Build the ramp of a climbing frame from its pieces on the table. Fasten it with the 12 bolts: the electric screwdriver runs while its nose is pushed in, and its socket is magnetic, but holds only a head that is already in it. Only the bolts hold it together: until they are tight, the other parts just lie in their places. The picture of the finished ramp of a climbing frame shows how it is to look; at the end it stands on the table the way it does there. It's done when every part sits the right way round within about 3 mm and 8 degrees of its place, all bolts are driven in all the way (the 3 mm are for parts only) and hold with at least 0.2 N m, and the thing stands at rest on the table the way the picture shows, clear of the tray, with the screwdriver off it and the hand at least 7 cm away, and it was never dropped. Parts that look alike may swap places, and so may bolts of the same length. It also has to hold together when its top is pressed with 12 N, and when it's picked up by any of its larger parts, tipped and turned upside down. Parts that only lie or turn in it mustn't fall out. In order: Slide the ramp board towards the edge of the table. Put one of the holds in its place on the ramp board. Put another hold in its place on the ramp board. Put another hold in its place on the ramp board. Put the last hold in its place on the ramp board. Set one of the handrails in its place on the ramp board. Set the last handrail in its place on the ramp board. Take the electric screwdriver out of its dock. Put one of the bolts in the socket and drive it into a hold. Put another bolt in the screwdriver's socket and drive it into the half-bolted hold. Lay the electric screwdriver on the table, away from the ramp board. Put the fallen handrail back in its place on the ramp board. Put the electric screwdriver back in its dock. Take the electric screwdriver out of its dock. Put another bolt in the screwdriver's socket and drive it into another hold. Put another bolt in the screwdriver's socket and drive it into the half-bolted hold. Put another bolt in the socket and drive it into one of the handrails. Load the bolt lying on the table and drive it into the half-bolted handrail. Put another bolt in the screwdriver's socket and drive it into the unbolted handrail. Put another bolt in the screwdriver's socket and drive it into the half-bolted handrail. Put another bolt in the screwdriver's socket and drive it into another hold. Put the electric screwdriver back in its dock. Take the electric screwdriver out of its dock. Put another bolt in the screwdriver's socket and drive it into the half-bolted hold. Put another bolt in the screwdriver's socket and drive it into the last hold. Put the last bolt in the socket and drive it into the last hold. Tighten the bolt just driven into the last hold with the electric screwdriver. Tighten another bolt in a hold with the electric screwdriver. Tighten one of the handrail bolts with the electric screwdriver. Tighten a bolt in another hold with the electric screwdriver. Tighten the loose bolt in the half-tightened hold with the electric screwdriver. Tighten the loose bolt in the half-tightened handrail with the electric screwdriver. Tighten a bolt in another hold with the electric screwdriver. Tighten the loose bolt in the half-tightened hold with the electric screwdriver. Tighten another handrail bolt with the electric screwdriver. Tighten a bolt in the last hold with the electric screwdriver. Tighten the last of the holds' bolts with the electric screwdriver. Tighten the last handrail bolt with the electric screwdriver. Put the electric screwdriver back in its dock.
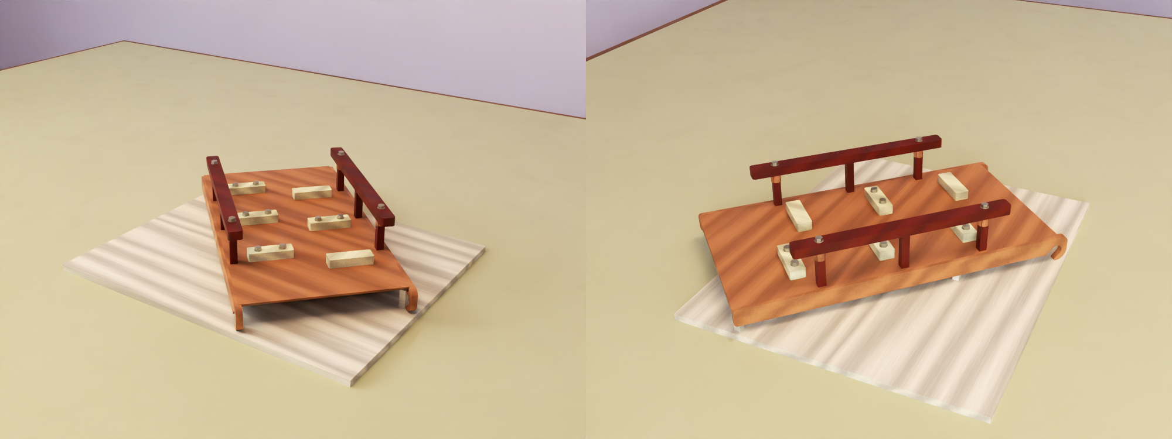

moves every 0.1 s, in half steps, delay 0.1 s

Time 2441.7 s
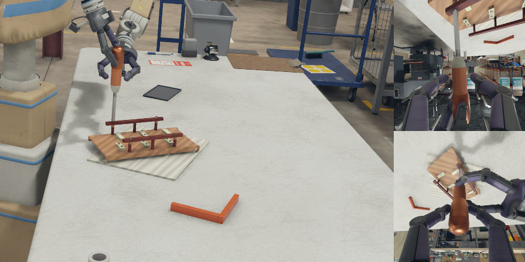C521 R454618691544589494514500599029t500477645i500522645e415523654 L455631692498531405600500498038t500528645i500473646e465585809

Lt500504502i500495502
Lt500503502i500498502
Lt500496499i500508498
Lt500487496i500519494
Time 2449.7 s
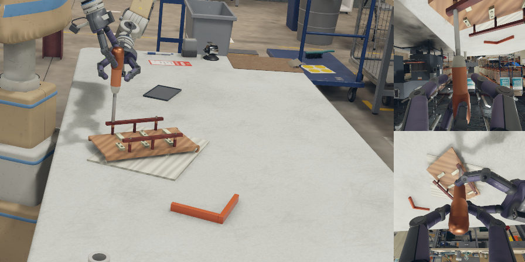C521 R454619691544589494514500599029t500477645i500522645e415523655 L455631692498531405600500498044t500531645i500470646e464585809

Li500497500
Lt500503500i500497500
L497498507
L497498517
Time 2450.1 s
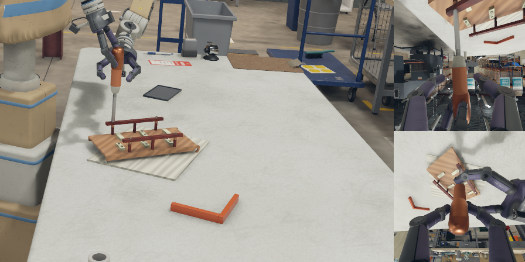C521 R454619691544589494514500599029t500477645i500522645e415523655 L455631692498531405600500498056t500537646i500464647e464585809

L499498539
L501498559e503488550
L501498569
L500498565
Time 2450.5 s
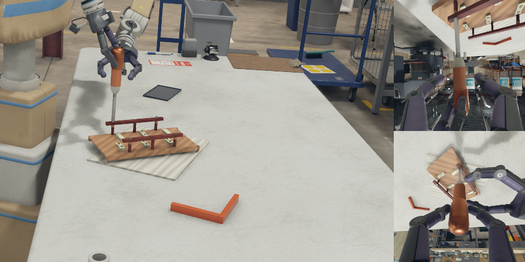C521 R454619691544589494514500599029t500477645i500522645e415523655 L455631699499531405600500498059t500539646i500462647e465584816

L496498545
L497498525
L498498511
hold
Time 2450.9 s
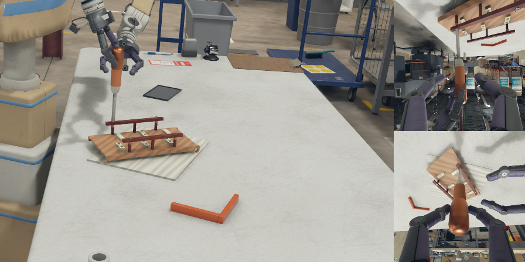C521 R454619691544589493514500599029t500477645i500522645e415523655 L455631709498531405600500498060t500539646i500462647e465583825

hold
hold
hold
hold
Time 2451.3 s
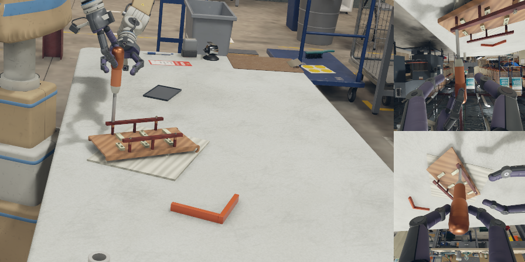C521 R454619691544589494514500599029t500477645i500522645e415523655 L456631710498531405600500498060t500539646i500462647e465583825

hold
hold
hold
hold
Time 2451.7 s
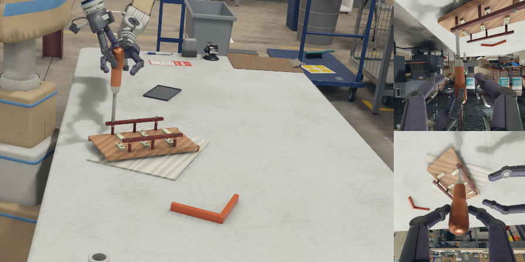C521 R454619691544589493514500599029t500477645i500522645e416523655 L456631710498531405600500498060t500539646i500462647e465583825

hold
hold
hold
hold
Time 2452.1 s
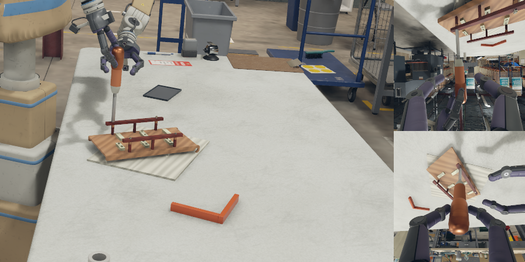C521 R454619691544589493514500599029t500477645i500522645e415523655 L456631710498531405600500498060t500539646i500462647e465583825

hold
hold
hold
hold
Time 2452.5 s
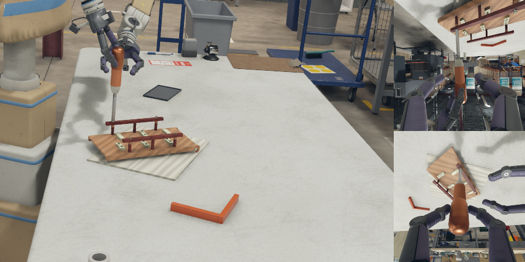C521 R454619691544589493514500599029t500477645i500522645e415523655 L456631710498531405600500498060t500539646i500462647e465583825

hold
hold
hold
hold
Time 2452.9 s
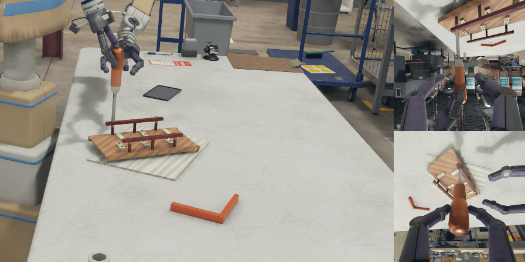C521 R454619691544589493514500599029t500477645i500522645e415523655 L456631710498531405600500498060t500539646i500462647e465583825

hold
hold
hold
hold
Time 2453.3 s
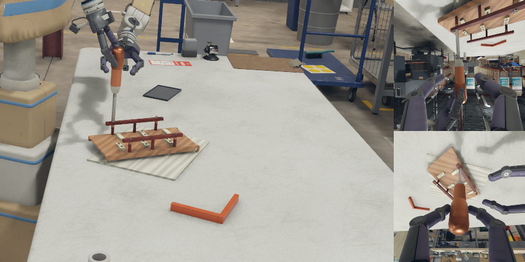C521 R454619691544589493514500599029t500477645i500522645e415523655 L456631710498531405600500498060t500539646i500462647e465583825

hold
hold
hold
hold
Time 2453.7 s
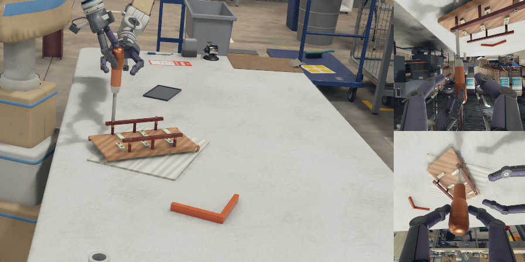C521 R454619691544589493514500599029t500477645i500522645e415523655 L456631710498531405600500498060t500539646i500462647e465583825

hold
hold
hold
hold
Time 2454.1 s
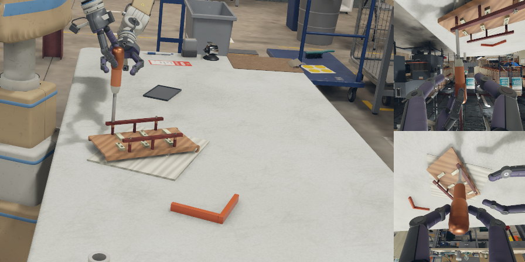C521 R454619691544589493514500599029t500477645i500522645e415523655 L456631710498531405600500498060t500539646i500462647e465583825

R496492501
R498466500
R498444500
R496454501
